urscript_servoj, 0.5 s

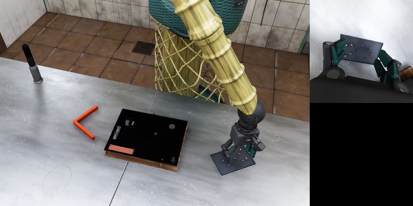R joints 129 40 8 112 -75 -33 64, 646 -418 825, 4 -2 -100, -37 -93 1, 87. Torso joints 679. Base. Camera 960 -1036 1762, -55 41 -73, 60 80 0
servoj([2.2571, 0.7068, 0.1450, 1.9519, -1.3075, -0.5687, 1.1213])
rq_move(57)
set_torso([0.679])
set_base([0.000, 0.000, 0.0000])

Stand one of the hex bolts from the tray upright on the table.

servoj([2.1272, 0.7729, 0.3290, 1.7891, -0.9942, -0.9335, 0.6404])
rq_move(92)
set_torso([0.677])
